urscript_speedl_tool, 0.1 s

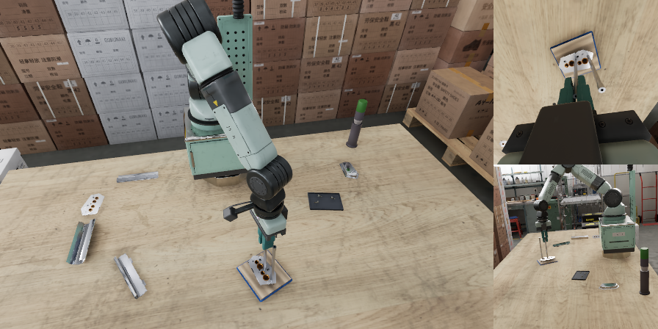R 40 647 455, 0 100 0, 41 0 -91, 9. Camera 800, -1 65 76, 100 1 0

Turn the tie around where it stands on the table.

speedl(in_tool([0.000, 0.001, 0.006, 0.00, 0.00, 0.00]), a=5)
rq_move(255)
